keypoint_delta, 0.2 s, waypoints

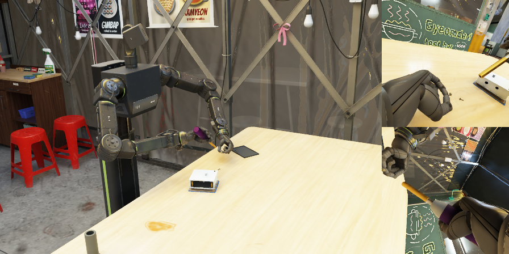R 66 651 1773, 84 36 -40, 54 -66 52, 0, tips 13 37 101, 18 41 104, 5 37 101, -10 40 102, -23 39 90. L 123 780 1921, -45 60 -66, -83 0 56, 0, tips 15 -34 90, 16 -44 91, 6 -37 54, -8 -35 48, -18 -34 44. Base. Camera 837, -1 31 95, 100 5 0

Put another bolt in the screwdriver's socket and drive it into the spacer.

R500505502504496502507489508t504525486i497476484m499498499l500498499 L500500500t500498498i501503498m500500500r500501500l501501501
